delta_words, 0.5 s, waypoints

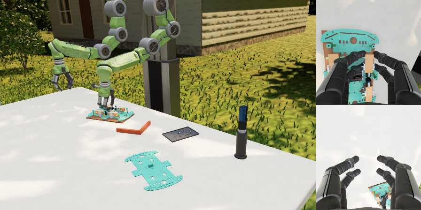R -605 411 1576, 1 100 0, 73 -1 69, 42, tips 18 -29 147, 18 29 146, -18 28 147, -18 -28 147. L -330 507 1461, -11 95 29, 41 -23 89, 14, tips 18 17 145, 18 -13 146, -18 -16 146, -18 19 146. Base. Camera 550, -2 33 94, 100 5 0

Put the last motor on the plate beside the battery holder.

R away 1 open 1t500499500i500500500m500500500r500500500 L left 2 down 2 near 2 tipaway 0 close 14t500494498i500513495m500516493r500481492 B500500500
